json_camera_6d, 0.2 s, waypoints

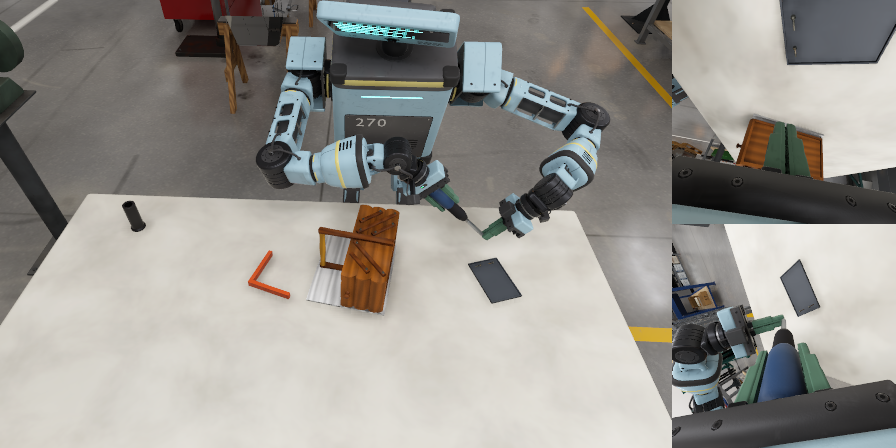R 295 -57 1171, 71 52 48, -70 47 53, 34. L 425 29 1248, -60 54 59, -5 71 -70, 1. Base. Camera 1823, 0 -70 -71
{"right": {"position": [0.295, -0.057, 1.171], "rotation": [-0.047, 0.717, -0.696, -0.705, 0.470, 0.532], "gripper": 0.034}, "left": {"position": [0.425, 0.029, 1.248], "rotation": [0.798, 0.448, 0.402, -0.047, 0.713, -0.700], "gripper": 0.001}, "base": [0.000, 0.000, 0.000]}

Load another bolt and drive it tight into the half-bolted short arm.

{"right": {"position": [0.295, -0.057, 1.171], "rotation": [-0.047, 0.717, -0.696, -0.702, 0.472, 0.533], "gripper": 0.001}, "left": {"position": [0.424, 0.029, 1.248], "rotation": [0.797, 0.449, 0.403, -0.048, 0.712, -0.700], "gripper": 0.000}, "base": [0.000, 0.000, 0.000]}
